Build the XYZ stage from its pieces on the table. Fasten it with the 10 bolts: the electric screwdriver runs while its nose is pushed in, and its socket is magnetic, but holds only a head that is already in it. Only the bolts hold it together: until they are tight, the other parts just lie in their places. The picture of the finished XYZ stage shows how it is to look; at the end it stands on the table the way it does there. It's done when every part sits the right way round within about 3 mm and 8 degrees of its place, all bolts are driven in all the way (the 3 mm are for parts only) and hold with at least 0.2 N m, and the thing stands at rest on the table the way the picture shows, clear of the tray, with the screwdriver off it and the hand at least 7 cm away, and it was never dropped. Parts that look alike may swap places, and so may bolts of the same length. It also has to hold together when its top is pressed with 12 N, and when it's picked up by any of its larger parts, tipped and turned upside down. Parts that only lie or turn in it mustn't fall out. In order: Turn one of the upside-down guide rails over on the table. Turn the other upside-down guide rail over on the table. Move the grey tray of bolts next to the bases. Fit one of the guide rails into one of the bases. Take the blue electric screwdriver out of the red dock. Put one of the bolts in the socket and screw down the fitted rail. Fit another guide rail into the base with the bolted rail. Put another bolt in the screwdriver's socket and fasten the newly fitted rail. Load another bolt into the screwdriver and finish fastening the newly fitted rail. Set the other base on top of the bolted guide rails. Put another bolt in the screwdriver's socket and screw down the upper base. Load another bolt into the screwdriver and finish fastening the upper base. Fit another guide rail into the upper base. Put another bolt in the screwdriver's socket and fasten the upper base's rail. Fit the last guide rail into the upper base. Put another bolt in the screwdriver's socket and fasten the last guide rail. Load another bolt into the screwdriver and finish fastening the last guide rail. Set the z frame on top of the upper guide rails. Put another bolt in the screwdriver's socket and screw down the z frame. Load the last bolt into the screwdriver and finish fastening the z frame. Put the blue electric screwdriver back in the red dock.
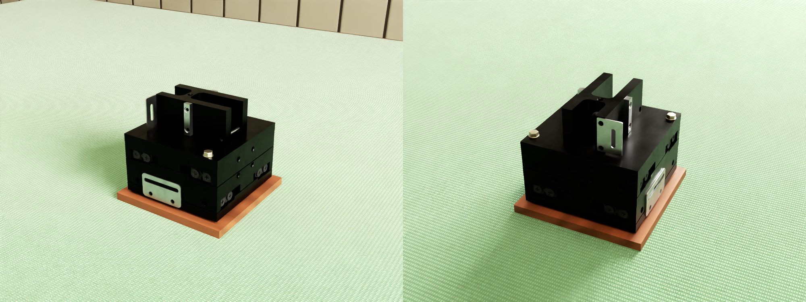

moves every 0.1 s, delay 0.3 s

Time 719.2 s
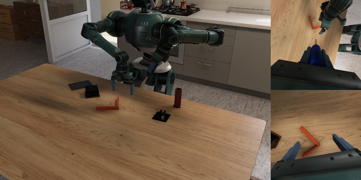C527 R485679593499600500589501455110e433599643 L522630564463588530543488589035e607593587

B501540498
B501539498
B501539498
B501538499
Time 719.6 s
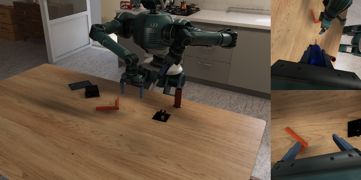C527 R499679583499600500589501455110e446599634 L536630554463588530544488589035e621593577

B501537499
B501535499
B501533499
B501531499
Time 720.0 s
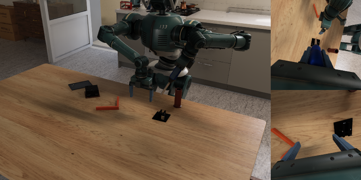C527 R512679574499600500589501455110e459599624 L549630544464588530544488589035e633593567

B500529499
B500527499
B501523499
B501521499
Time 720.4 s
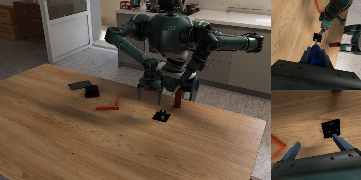C527 R522679566499600500589501454110e470599617 L559630536464588530544488589035e644593559

B501518499
B500515500
B500511500
B500507500
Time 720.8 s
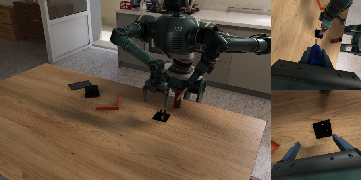C527 R529679561499600500589501454110e478599612 L566630531464588530545488589035e651593553

B500504499
hold
hold
hold
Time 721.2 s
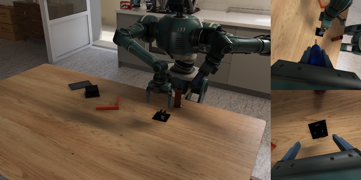C527 R532679559499600500589501454110e480599610 L569630529464588530545488589035e654593551

hold
hold
hold
hold
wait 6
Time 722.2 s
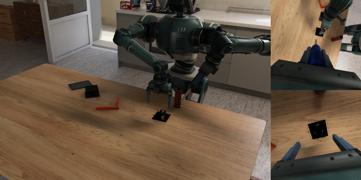C527 R532679559499600500589501454110e480599610 L569630529464588530545488589035e654593551

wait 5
R502503500
R504507501500499500500
R507511501
R509514501500498500500
R509513502
R506509501
R503505500
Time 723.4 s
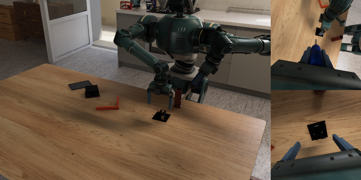C527 R534682559499600501589501455110e483601609 L569630529464588530545488589035e654593551

hold
hold
hold
hold
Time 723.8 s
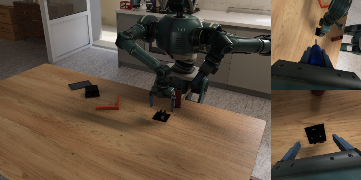C527 R536686559499600500590501456110e484603608 L569630529464588530545488589035e654593551

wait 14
R501501500500499500484
R501504500
R500509500
R500517500
R500523500
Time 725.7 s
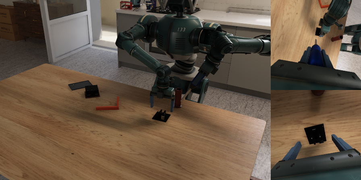C527 R537687559499600500590501457095e484603608 L569630529464588530545488589035e654593551

R500522500
R499518500
R500512499
R500506500
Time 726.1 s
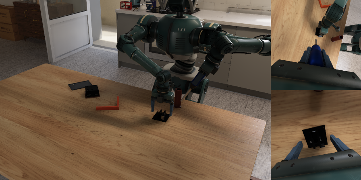C527 R537694559499600501590501457094e485607608 L569630529464588530545488589035e654593551

R500502500
R499500500499500500500
R500500500499500500460
R500500500500500500460
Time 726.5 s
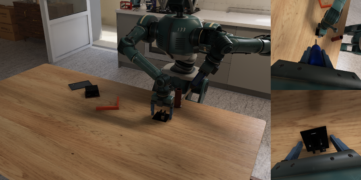C527 R536698559499600500590501457094e486611607 L569630529464588530545488589035e654593551

R500500500500500500460
R500500501500500500460
R500500501500500500490
R500500500500500500490
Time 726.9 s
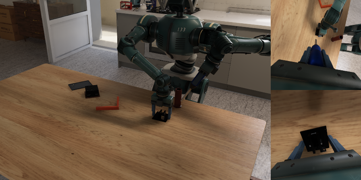C527 R536698559499600500590501457080e486611607 L569630529464588530545488589035e654593551

R500500500500500500490
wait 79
R500497500
R500493501
R500486502500501500500
R498478503500504500500
R494475504500510500500
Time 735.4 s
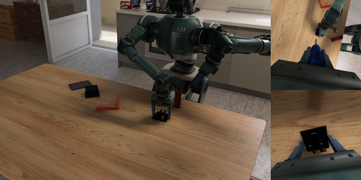C527 R536698559499600500590501457080e486610608 L569630529464588530545488589035e654593551

R487480506500520500500
R482486509500530499500
R478490511500537499500
R477493512501540500500e481487511
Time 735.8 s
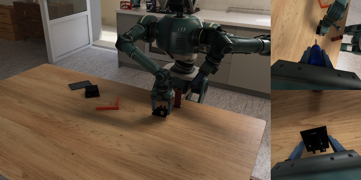C527 R535690560499600500587501451080e483605608 L569630529464588530545488589035e654593551

R477494513501541500500 Le500500500
R477494514500541500500e482488513
R477493514500541500500
R477491512500541500500
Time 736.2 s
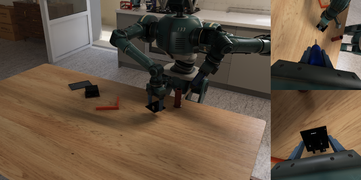C527 R526686564500600500552501415080e475600613 L569630529464588530545488589035e654592551

R476494513501541500500
R477494513501540500500
R478494513501540500500
R477494513500541501500
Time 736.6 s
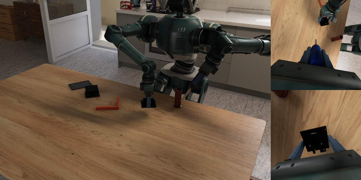C527 R514683570500600501487501401080e465595621 L569630529464588530545488589035e654594551

R476495514500541501500e487489517
R477495513500540501500
R479494513500538500500
R481494511500533500500
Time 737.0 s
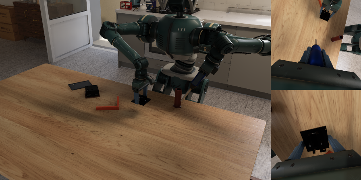C527 R503680576500600501433501426080e458591628 L569630529464588530545488589035e654594551

R486495508501524500500
R492497505501514500500
hold
hold
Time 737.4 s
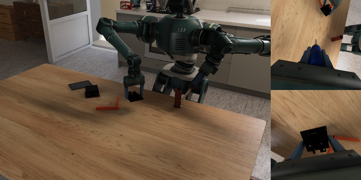C527 R494678582501600500405501468080e454588634 L569630529464588530545488589035e654594551

hold
hold
hold
B500498500
B500495500
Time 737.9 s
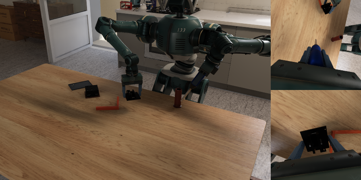C527 R493678582501600501403501476080e453588635 L569630529464588530545488589035e654594551

B500490500
B499486500
B499483500
R500499501 B499480500
B499476500
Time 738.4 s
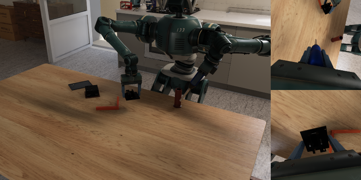C527 R491678584501600501403501476080e451588636 L567630530464588530545488589035e652594552

B499473499
B499470499
B499468500
B499466500
